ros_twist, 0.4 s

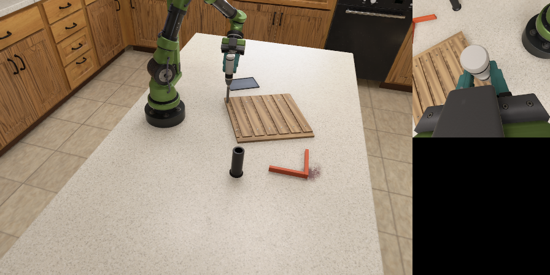R 234 154 183, 6 -73 -68, -100 -8 0, 32. Camera 465 -931 772, -22 72 -66, 95 30 1

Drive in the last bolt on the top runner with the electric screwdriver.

twist: {linear: {x: -0.001, y: 0.001, z: 0.018}, angular: {x: 0.00, y: 0.00, z: 0.00}}
gripper: {position: 0.023}
